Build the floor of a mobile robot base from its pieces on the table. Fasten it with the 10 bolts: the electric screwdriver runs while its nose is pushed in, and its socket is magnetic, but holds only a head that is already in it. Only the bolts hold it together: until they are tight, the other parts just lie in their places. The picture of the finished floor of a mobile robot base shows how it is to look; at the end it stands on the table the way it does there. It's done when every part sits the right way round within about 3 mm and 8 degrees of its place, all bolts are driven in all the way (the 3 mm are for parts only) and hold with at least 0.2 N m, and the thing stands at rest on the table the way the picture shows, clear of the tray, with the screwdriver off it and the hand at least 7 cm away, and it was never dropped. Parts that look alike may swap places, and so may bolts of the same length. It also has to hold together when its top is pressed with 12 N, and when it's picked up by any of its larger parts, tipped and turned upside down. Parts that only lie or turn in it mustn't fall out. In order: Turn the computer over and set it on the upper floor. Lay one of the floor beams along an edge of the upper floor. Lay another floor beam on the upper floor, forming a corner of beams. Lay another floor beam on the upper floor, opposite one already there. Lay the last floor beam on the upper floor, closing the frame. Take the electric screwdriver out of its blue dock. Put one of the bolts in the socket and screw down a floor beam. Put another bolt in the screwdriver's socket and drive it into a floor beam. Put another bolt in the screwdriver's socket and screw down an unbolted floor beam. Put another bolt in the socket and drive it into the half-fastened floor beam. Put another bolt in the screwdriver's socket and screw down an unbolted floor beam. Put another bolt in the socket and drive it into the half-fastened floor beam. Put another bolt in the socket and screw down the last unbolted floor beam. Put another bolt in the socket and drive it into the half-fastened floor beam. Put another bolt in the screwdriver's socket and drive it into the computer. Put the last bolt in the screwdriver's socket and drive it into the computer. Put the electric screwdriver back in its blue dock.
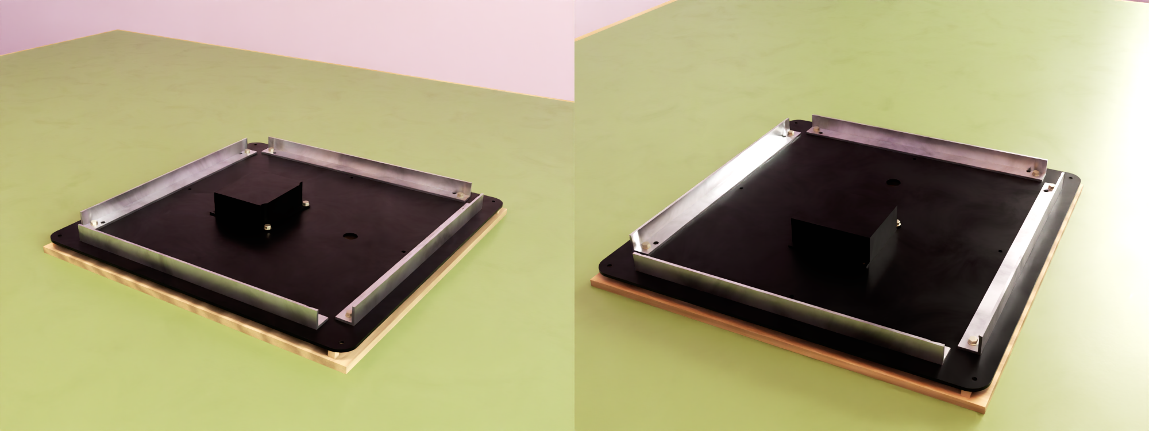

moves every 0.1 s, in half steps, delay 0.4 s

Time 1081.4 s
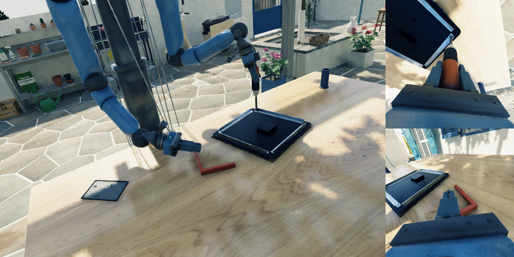C529 R485631440596523482482499402002e383571496 L558605526530595493529498596039e468571554

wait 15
L498502501
L498496501
L500496500
L500496500
hold
hold
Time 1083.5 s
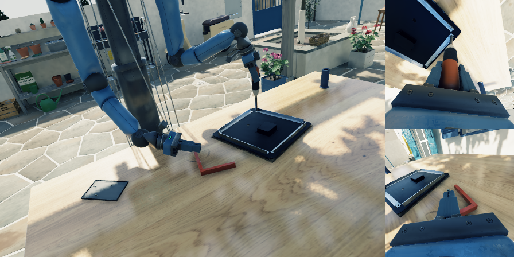C529 R485631440596523482482499402002e383571496 L558604526530595493529498596039e468571554

L498498501
L500502500
L500508500
L498512501
hold
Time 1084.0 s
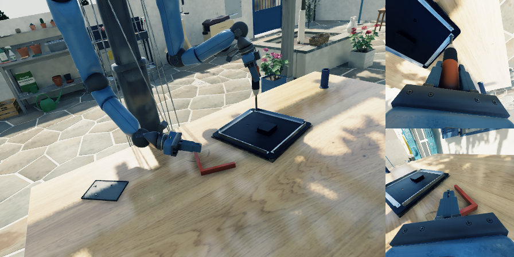C529 R485631440596523482482499402002e383571496 L558604526529595493529498596039e468571554

hold
L500506500
hold
hold
